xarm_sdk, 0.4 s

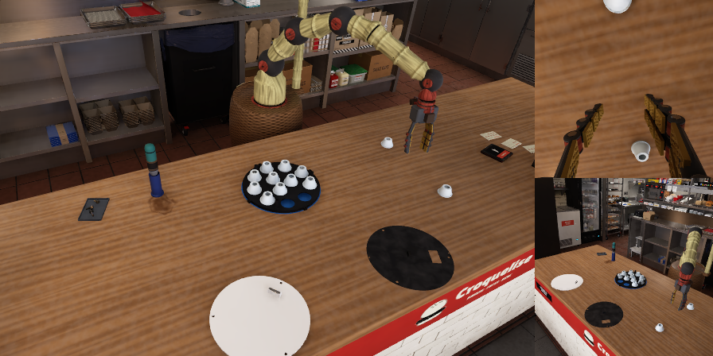R 736 305 106, 9 -1 -100, 19 98 0, 68. Base. Camera 1676 -887 988, -70 38 -61, 46 89 3
arm.set_servo_cartesian([735.8, 305.2, 105.7, 179.8, 5.5, 169.2])
arm.set_gripper_position(435)
base.move(0.0, 0.0, 0.0)

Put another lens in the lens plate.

arm.set_servo_cartesian([823.2, 311.4, 93.5, 179.7, 13.9, 174.8])
base.move(-0.1, 0.3, 0.0)
